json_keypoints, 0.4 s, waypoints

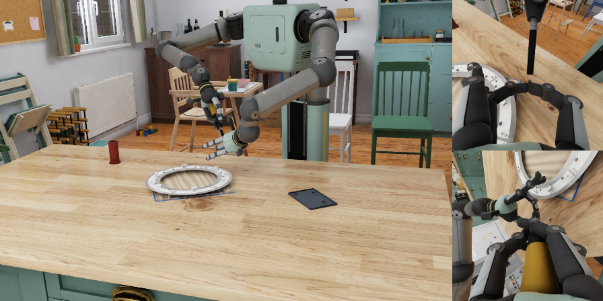R 474 67 188, 25 74 -62, -21 -59 -78, 21, tips 0 -2 143, 23 -7 141, 0 37 147, -23 -10 140. L 501 131 90, -30 -82 -49, -94 34 0, 0, tips 0 10 129, 23 -84 143, 0 -4 130, -23 -78 145. Base. Camera 1704 1489 622, -63 -72 -28, -74 67 -4
{"right": {"points": [443.9, -21.9, 262.7, 478.1, 79.0, 203.9, 469.4, 54.8, 171.7], "thumb": [0.0, -2.3, 143.2], "index": [23.0, -7.3, 140.8], "middle": [0.0, 36.5, 146.9], "ring": [-23.0, -9.8, 140.0]}, "left": {"points": [536.7, 229.7, 148.8, 491.2, 134.7, 90.5, 510.0, 127.8, 90.5], "thumb": [0.0, 9.6, 128.6], "index": [23.0, -83.6, 143.3], "middle": [0.0, -4.4, 130.3], "ring": [-23.0, -77.5, 145.0]}, "base": [0.0, 0.0, 0.000]}

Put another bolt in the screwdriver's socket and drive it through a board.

{"right": {"points": [444.0, -22.1, 263.3, 476.6, 74.3, 198.3, 471.1, 59.0, 178.1], "thumb": [0.0, 14.5, 133.2], "index": [23.0, -7.9, 140.6], "middle": [0.0, 8.5, 139.9], "ring": [-23.0, -10.0, 139.9]}, "left": {"points": [533.8, 223.1, 156.0, 488.3, 128.0, 97.8, 507.1, 121.1, 97.8], "thumb": [0.0, 5.8, 126.2], "index": [23.0, -88.4, 139.4], "middle": [0.0, 2.0, 126.1], "ring": [-23.0, -77.3, 145.6]}, "base": [0.1, 0.3, 0.000]}
